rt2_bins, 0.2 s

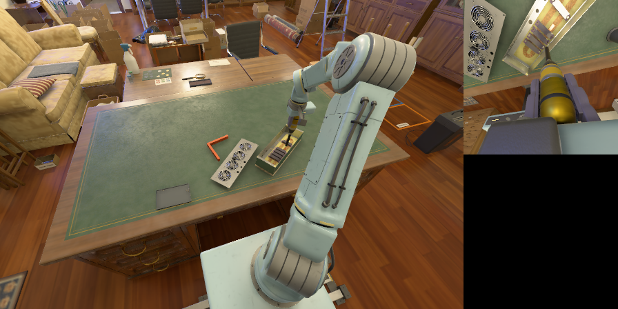R 526 -265 1001, 2 1 -100, -7 -100 -1, 33. Base. Camera 13 161 1524, 62 -20 -76, -30 -95 0

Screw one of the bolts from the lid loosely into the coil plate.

0 127 127 113 128 128 128 255 128 128 128
